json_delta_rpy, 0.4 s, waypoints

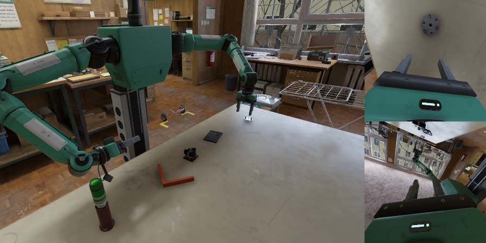R 398 -306 184, 0 100 -1, -87 -1 -50, 37. L 492 428 90, -3 -2 -100, 100 2 -3, 72. Base. Camera 1014 -663 602, -62 64 -45, 72 69 -2

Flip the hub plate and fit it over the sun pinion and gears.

{"right": {"position": {"x": 0.0, "y": 0.2, "z": 0.4}, "rotation": {"roll": 0.1, "pitch": -0.2, "yaw": 0.0}}, "left": {"position": {"x": 1.9, "y": 74.8, "z": -7.9}, "rotation": {"roll": -0.3, "pitch": 0.1, "yaw": -0.9}}}
